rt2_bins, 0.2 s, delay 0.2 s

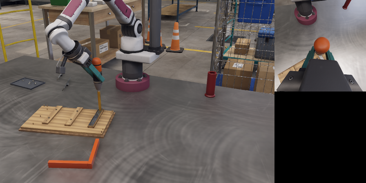R 330 15 925, -57 21 -79, 34 94 1, 34. Camera 1176 582 1318, -82 -39 -41, -42 91 -1

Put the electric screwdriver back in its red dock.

0 128 128 128 128 128 128 177
